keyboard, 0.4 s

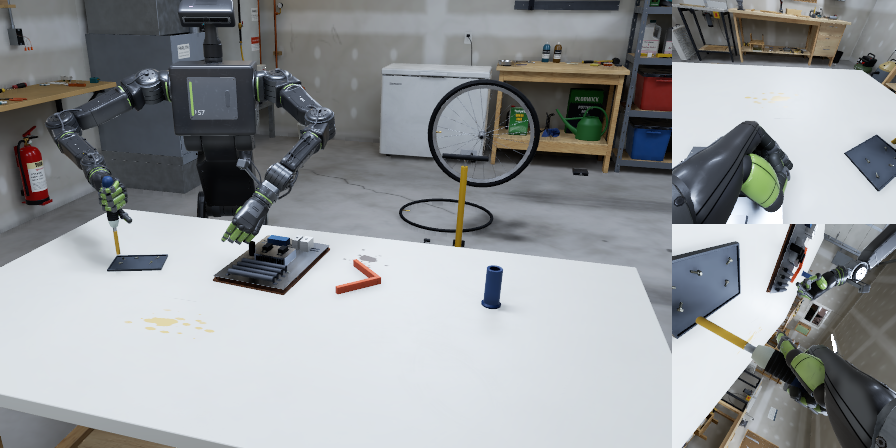R -618 538 1471, -11 26 -96, 99 5 -10, 0, tips 65 97 78, 21 30 72, 5 29 62, -11 28 57, -27 37 70. L -299 619 1490, -62 77 15, 11 -10 99, 0, tips 21 -44 80, 17 -47 124, 6 -44 74, -10 -40 66, -22 -38 60. Base. Camera 1476, 0 36 93, 100 0 0

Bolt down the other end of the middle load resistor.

R> f8 s1
